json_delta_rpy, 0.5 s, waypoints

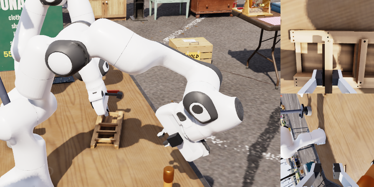R 492 -542 280, -58 55 -60, 49 -36 -79, 20. L 423 86 58, 33 -10 -94, -29 -96 0, 15. Camera 111 -1511 940, 26 86 -43, 96 -28 2

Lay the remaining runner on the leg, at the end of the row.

{"right": {"position": {"x": -75.4, "y": -86.8, "z": -10.8}, "rotation": {"roll": -10.2, "pitch": -13.3, "yaw": 3.4}}, "left": {"position": {"x": -0.9, "y": 3.2, "z": -10.5}, "rotation": {"roll": 0.7, "pitch": 0.4, "yaw": -0.4}, "grip": 0.00}}
